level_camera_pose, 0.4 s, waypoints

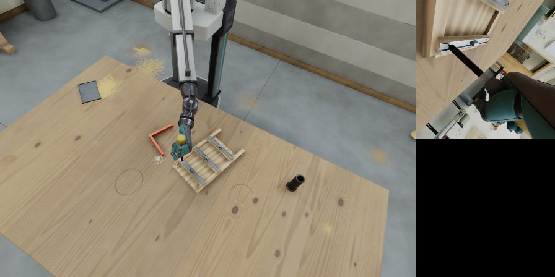R -93 799 418, -73 13 -67, 68 23 -69, 0, tips 36 64 102, 19 32 73, 5 29 74, -9 26 68, -20 28 67. Base. Camera 943, 6 84 54, 100 -7 0
R477700355427513433568523431000t500500500i500500500m500500500r500500500l500500500 B500500500

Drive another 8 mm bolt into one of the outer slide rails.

R477700355427514433568524431000t499502499i501500492r500500493l502501485
